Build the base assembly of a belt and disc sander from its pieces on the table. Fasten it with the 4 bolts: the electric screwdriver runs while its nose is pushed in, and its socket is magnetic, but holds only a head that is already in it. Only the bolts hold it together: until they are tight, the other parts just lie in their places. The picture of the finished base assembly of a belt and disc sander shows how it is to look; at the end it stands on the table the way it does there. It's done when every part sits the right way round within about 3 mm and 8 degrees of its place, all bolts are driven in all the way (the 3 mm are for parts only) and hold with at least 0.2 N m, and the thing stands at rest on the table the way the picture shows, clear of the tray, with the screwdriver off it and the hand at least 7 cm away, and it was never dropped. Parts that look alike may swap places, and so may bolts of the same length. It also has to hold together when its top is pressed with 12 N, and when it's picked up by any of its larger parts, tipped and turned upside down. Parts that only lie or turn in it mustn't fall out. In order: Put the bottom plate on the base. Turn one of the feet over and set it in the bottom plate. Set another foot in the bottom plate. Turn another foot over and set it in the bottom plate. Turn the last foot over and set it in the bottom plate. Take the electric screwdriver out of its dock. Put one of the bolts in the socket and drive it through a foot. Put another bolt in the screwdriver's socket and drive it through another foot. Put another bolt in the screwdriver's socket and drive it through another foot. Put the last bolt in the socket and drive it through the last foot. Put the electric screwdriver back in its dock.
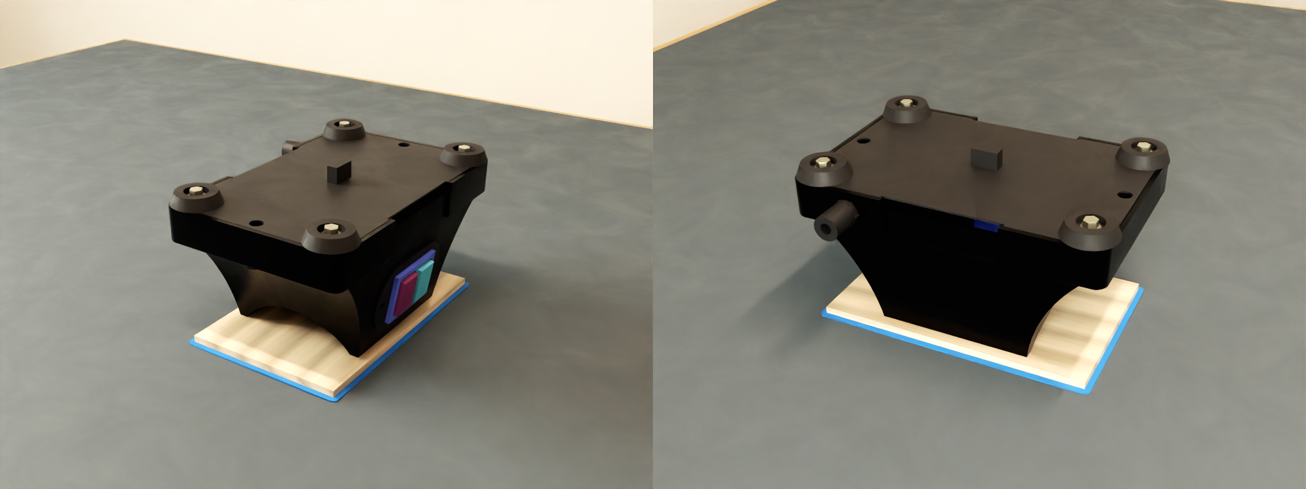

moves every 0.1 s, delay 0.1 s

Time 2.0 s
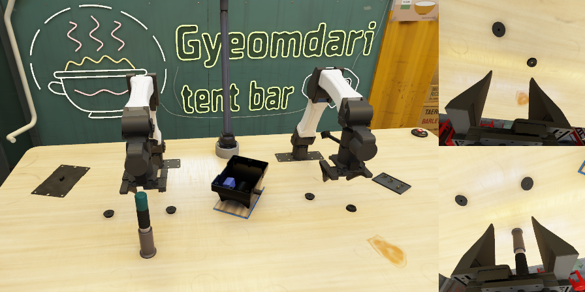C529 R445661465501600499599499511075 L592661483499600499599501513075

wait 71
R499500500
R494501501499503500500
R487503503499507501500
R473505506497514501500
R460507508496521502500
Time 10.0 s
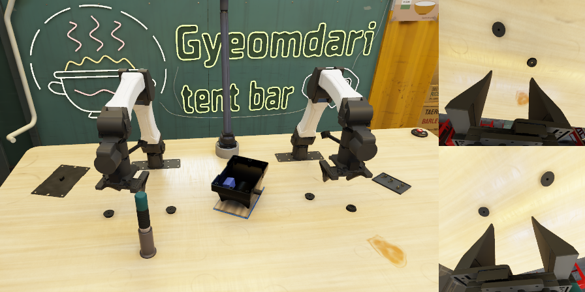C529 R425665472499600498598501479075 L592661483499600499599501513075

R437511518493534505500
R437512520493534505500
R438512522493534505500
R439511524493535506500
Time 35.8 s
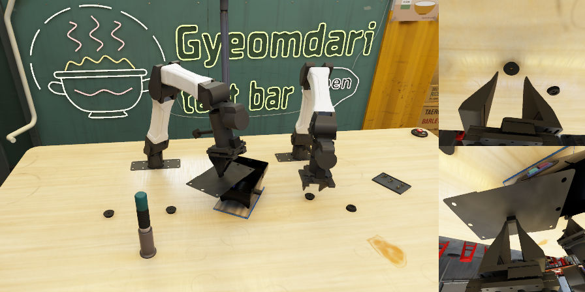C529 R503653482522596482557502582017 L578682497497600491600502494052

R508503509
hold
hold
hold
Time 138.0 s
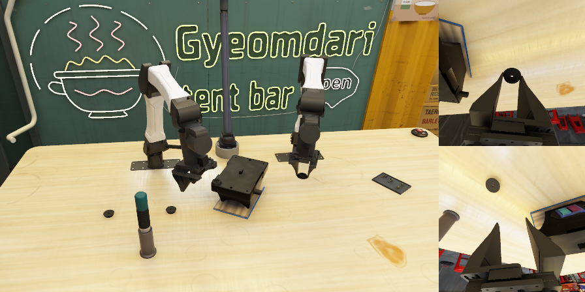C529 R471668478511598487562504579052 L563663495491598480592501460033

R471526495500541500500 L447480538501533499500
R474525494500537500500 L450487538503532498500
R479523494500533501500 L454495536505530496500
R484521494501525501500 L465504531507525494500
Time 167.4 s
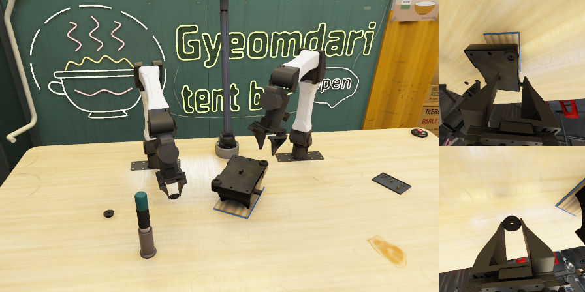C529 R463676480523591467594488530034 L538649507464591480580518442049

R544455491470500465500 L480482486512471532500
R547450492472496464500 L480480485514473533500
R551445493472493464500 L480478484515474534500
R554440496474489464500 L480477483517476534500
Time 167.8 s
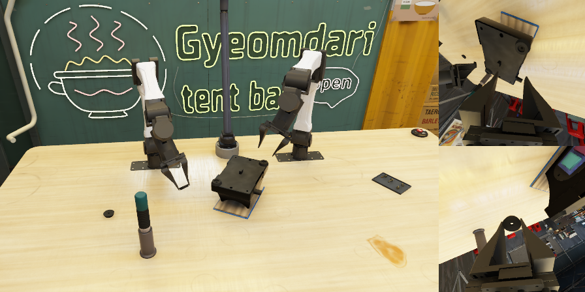C529 R472667481544573447589471534034 L536647504449583476584542466052

R557438500476486464500 L480476482518478535500
R558436502479483466500 L480474480520480535500
R558436505481480468500 L481474480522483535500
R558435505484478470500 L481473478524486535500
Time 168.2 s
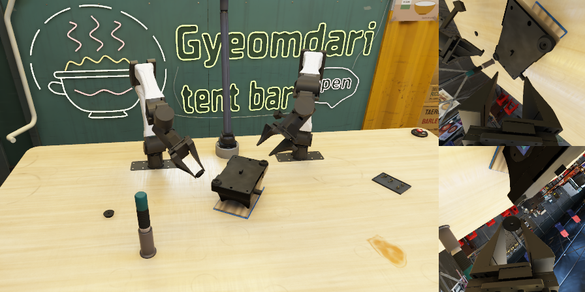C529 R488652482571540442571453553034 L533642498431568474570571497052

R559437506486476472500 L482472478526489535500
R559441508488475474500 L482471478528492535500
R558443509489475477500 L483470479529495534500
R553451508491478481500 L485470480530499533500
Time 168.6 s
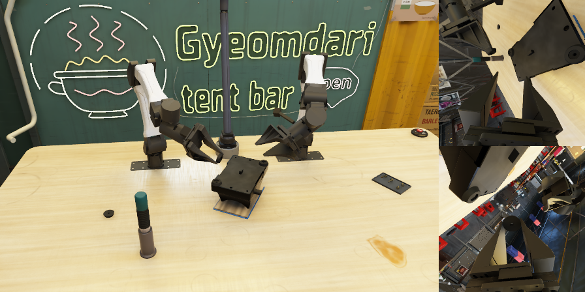C529 R504638483588516456545445571034 L529637491416550478545586524052

R547459506492481485500 L487470480529503532500
R536471504495486490500 L490471482527505529500
R526481503 L493473486523507525500
R515487502498494496500 L495477490517507519500
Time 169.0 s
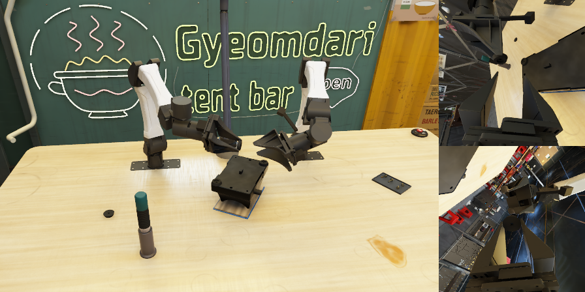C529 R518629485596502472525445580034 L526633485405530489522585548052

R508492501 L496481493512506514500
hold
L499490498
hold
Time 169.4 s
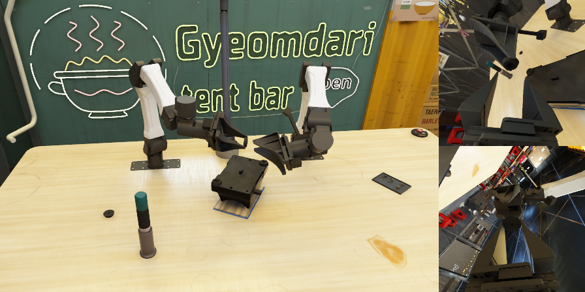C529 R520627485597501475522446581034 L525629483402519496514581556052

hold
L500496500
hold
hold
hold
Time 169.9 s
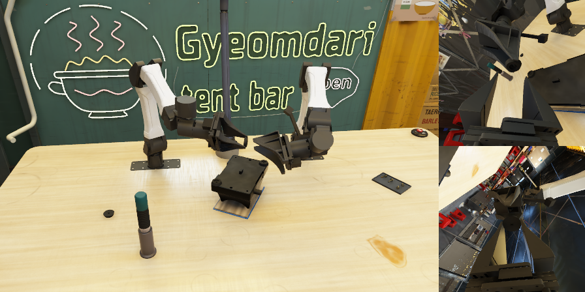C529 R520627485597500475521446581034 L525628483402517497513581557052

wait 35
L499496498
L497494495499500502500
L495492494498499502500
L492492494497498503500
L489493497
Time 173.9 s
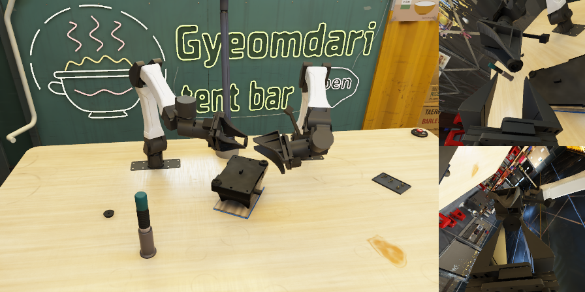C529 R520627485597500475521446581034 L524627482401517497512581557052

L487494500
L487496502498499501500
L489499503499499500500
L492502504500500500500
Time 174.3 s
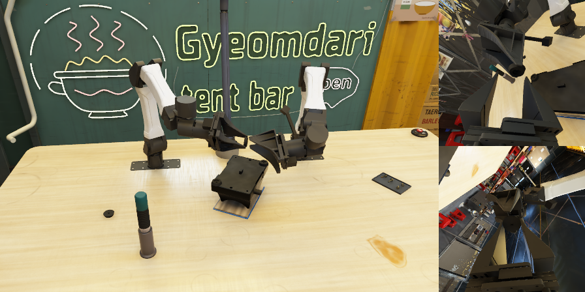C529 R520627485597500475521446581034 L521626483401515497511582556052

L495503504501500499500
L497503503
hold
L499501501
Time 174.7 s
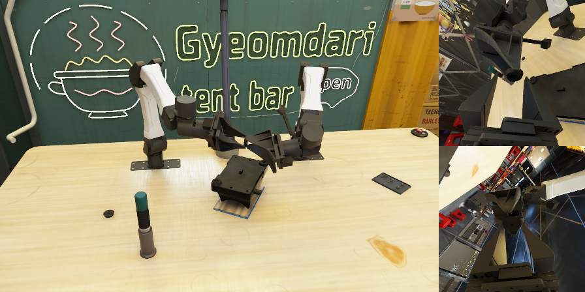C529 R520627485597500475521446581034 L519627484401515498511582557052

hold
hold
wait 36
L499501500
L498502500500499499490
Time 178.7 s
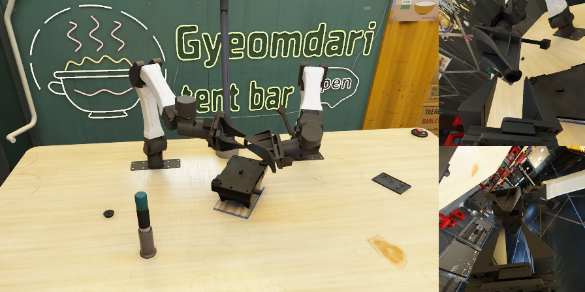C529 R520627485597500475521446581034 L519627485401515498511581557052

hold
hold
L499500499
L499500499500499500488
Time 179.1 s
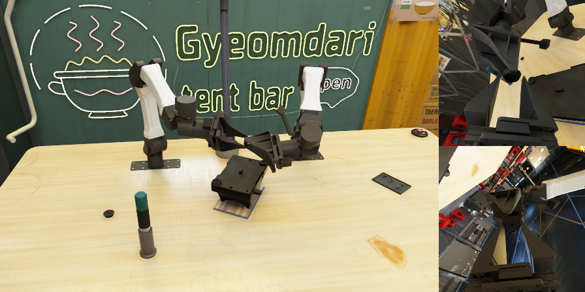C529 R520627485597500475521446581034 L518628485401516498512581557042

hold
hold
hold
L500500499500500500495
hold
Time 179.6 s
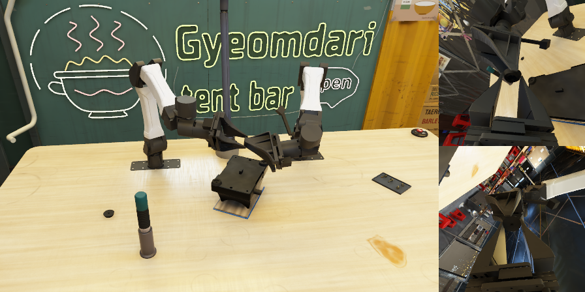C529 R520627485597500475521446581034 L518628485401515498511581557033

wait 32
R501497501500499499514
hold
hold
hold
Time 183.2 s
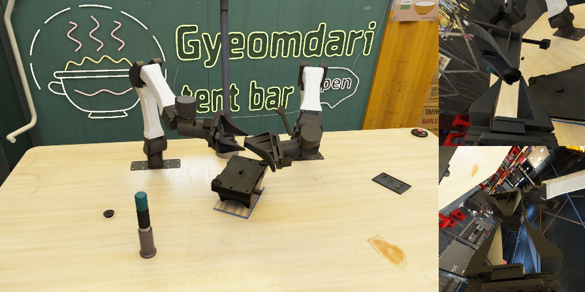C529 R520627485597500475521446581048 L518628485401515498511581557033

hold
R495498501499501499500 L499500500
R487499502499503499500
R480500503499505499500 L503500498499498499500
R476501501499507499500 L508501496499496498500
R468506496500510501500 L510502492496491494500
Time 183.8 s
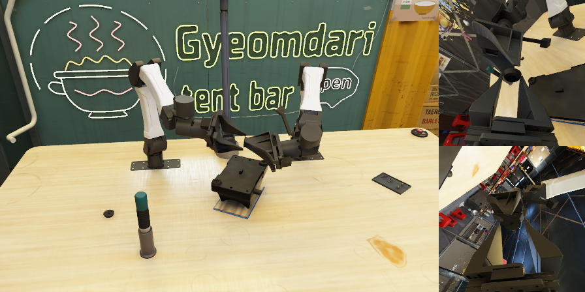C529 R517627485596500472523446581048 L519628484401515498511581557033

R458513490501515503500 L510504490491486488500
R449520485502521506500 L508507488486483480500
R443528483504524509500 L506511487482482473500
R439533481506526512500 L504515485481483467500
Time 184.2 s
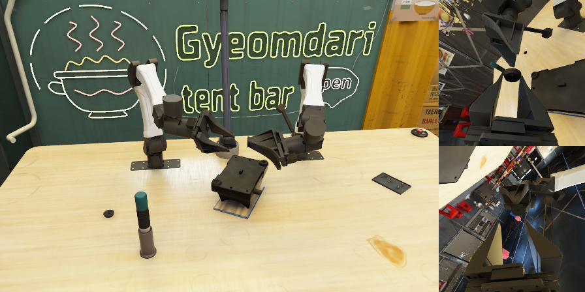C529 R504629483591501459535447577048 L521626482404523485512585551033

R436538480508527513504 L504521485481486462500
R436540481511527515500 L505526486482490458500
R436542484513527516500 L507529487484493456500
R437542486514526516500 L508532488485498454500
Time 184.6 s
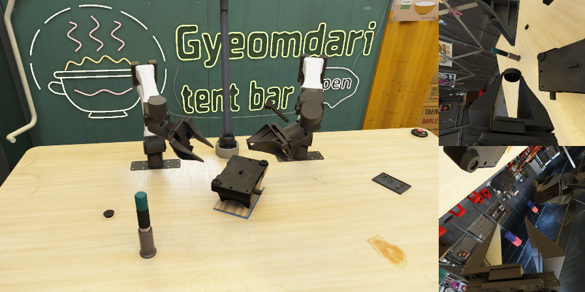C529 R486636476576512437559448562052 L520627478417545467533587536033

R437544488516526517500 L510536490488501453500
R436545490518525517500 L511538492489505452500
R434544492520524518500 L513539494491507452500
R432543495522523518500 L514540496493510452500
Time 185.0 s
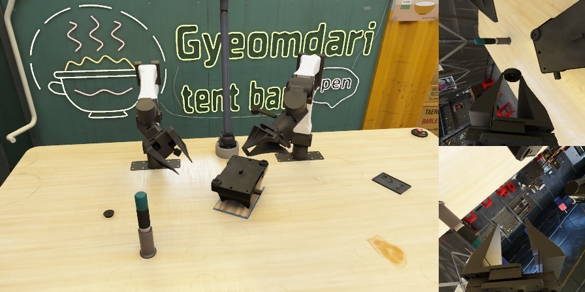C529 R468646471555529422579451538052 L518632474438567459564573523033

R431544497525522518500 L515541497494512452500
R432545502528520518500 L516542498496515452500
R433544505531519517500 L517544499498516452500
R434543509534517517500 L518547500502516456500
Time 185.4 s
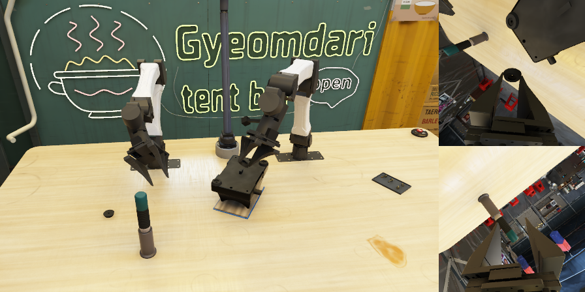C529 R448656467531552420591460509052 L517641471464584459590543509033

R436543511537515516500 L520549502505515460500
R438543515539512515500 L520545503507511469500
R440542519541510514500 L518535504507507478500
R443541523543507513500 L515524504505504486500
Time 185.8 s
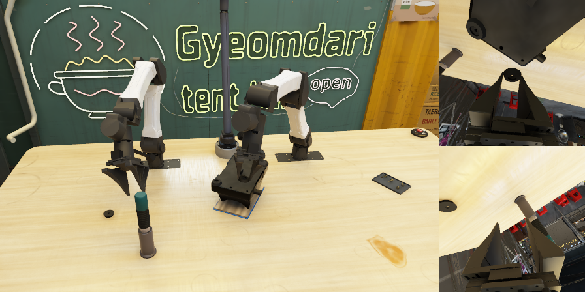C529 R430666465510577437595474483052 L519655470489593466599510497033

R445538526543504511500 L510514503503503491500
R452534527541501509500 L507509501502502495500
R460528527537498507500
R471520525530497505500
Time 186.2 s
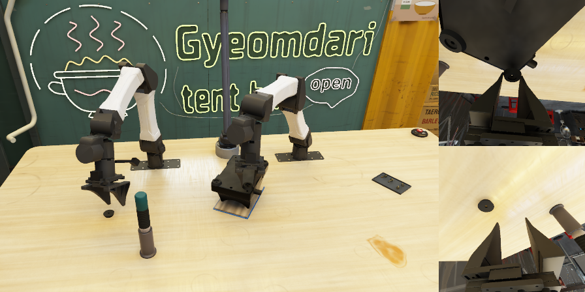C529 R414677467498595469595492470052 L521660470496595469600503495033

R481513522523497504500
R489507518516497502500 L502502501
R494503514
hold
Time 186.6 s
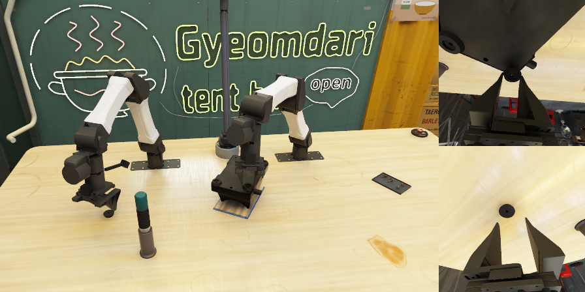C529 R408681471495599489596501471052 L521660470496595469600502495033

hold
hold
hold
hold
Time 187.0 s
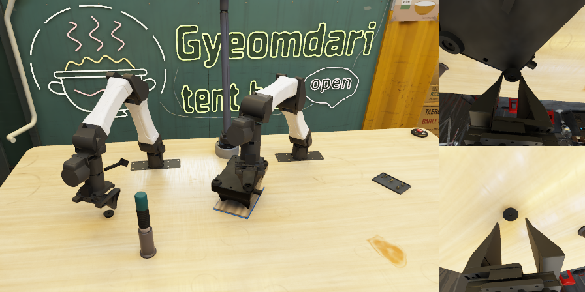C529 R407682472495600492596502472052 L521660470496595469600502495033

hold
R498500501
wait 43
L501502500
L500503499
L499505498501500499500
L498507498
L499507500
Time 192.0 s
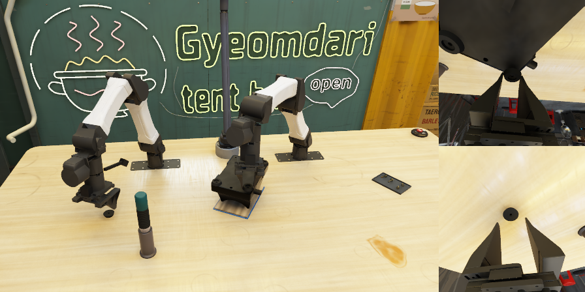C529 R407681472495600492596502472052 L521660470496595470600502495033

L500506501501500499500
hold
hold
hold
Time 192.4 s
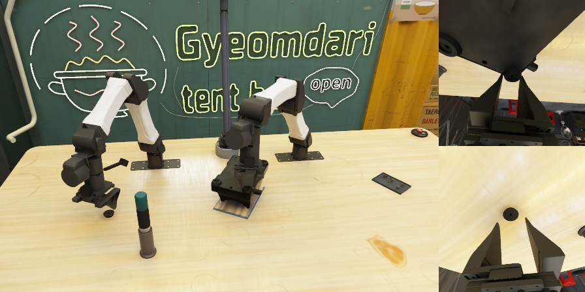C529 R407681472495600492596502472052 L521662470497596471600501495033

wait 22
L499501498
L498501498
L498502498
L498503497
hold
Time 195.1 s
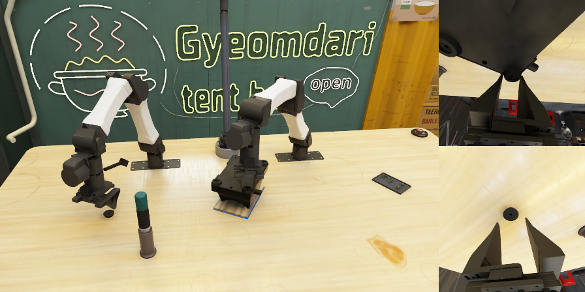C529 R407681472495600492596502472052 L520662470497596471600501495033

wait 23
L501499499
L502497501
L501496502
L500497503
L500499501
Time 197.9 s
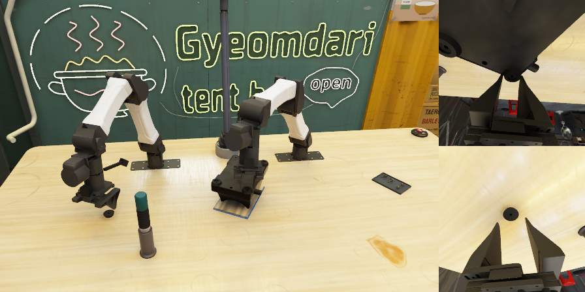C529 R407681472495600492596502472052 L520662470497596471600502495033

L500502499
L500503498
hold
hold
hold
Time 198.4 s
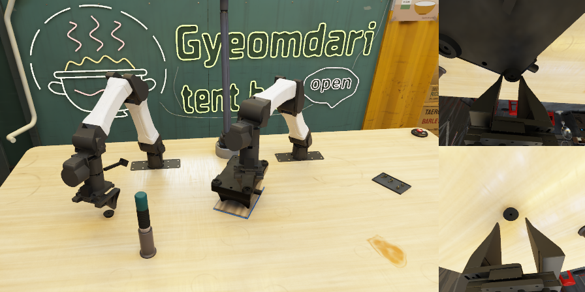C529 R407681472495600492596502472052 L521662470497596471600501495033

hold
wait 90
L499502498500500500515
R499503501
R499506501502499500500
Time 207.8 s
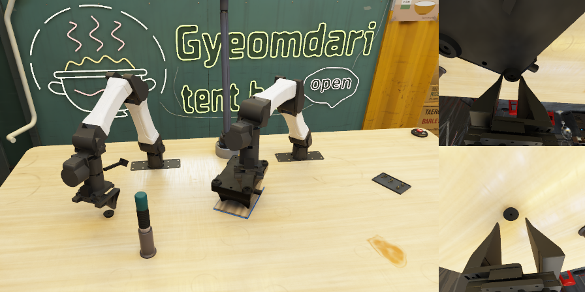C529 R407681472495600492596502472052 L521663470497596471600501495048

R499512501504500499500 L499498499499500500500
R499518500506500498500 L499493500498500501500
R499520499506500498500 L500483500496500503500
R499518499505500498500 L502471501494500504500
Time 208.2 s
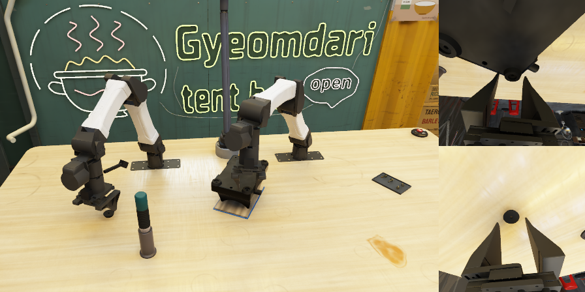C529 R407685472497600496596502472052 L520662470497596471600501495048

R499514500504500499500 L502465501493500505500
R499509500 L500469501493500505500
R499505499501500500500 L500478501
hold
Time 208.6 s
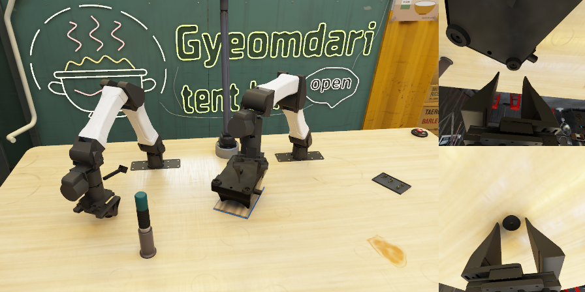C529 R407689473498600501596502472052 L521653470493593464600506495048

hold
hold
hold
hold
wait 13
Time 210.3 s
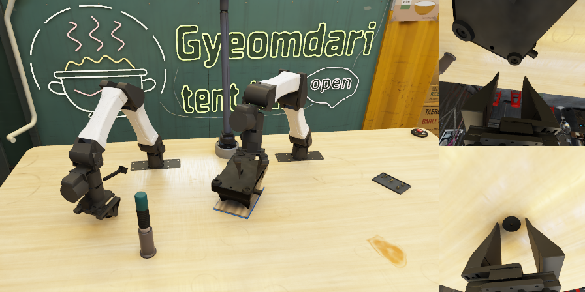C529 R407689473498600501596502472052 L521652470492593463600507495048

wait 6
R497502498
R497502497500500500490
hold
R497502497
hold
hold
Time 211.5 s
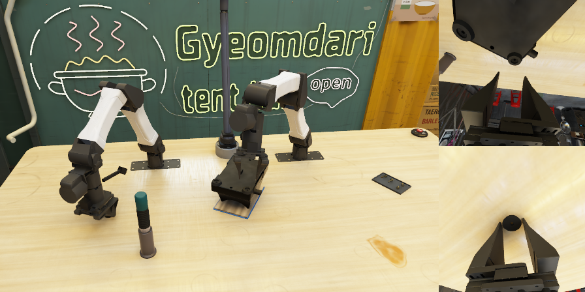C529 R407690472498600501596502471042 L521652470492593463600507495048

R499501499500500500488
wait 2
R499499499499500501500
R500496499498500501495
R500492499497500501500
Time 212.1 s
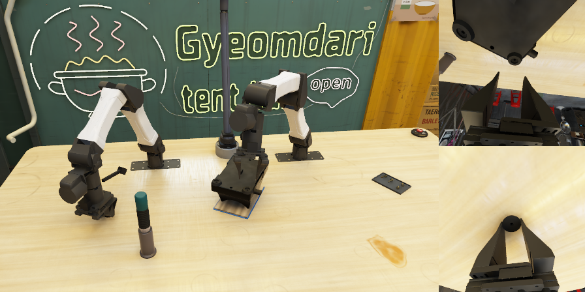C529 R407690472498600501596502471033 L521652470492592463600507495048

R500486499495499502500
R500484499494500502500
R500486500495500502500
R500490500
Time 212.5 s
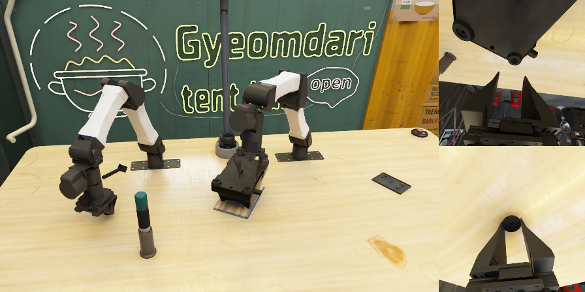C529 R407687472497600498596502471033 L521652470492592463600507495048

R500495499498500501500
R499497499
hold
hold
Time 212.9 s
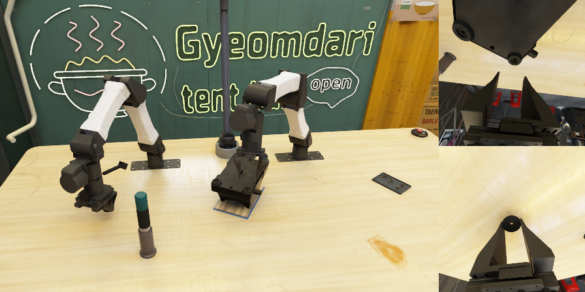C529 R407684472496600495596502471033 L521652470492592463600507495048

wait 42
L501498501500500500500
R500498499498501500500 L501495501499500501500
R501496499497503499500 L500490502498500502500
R503493498495508496500 L499479502495499505500
R506489496492515492500 L498466501491497511500
R511484494489521487500 L495456501487494519500
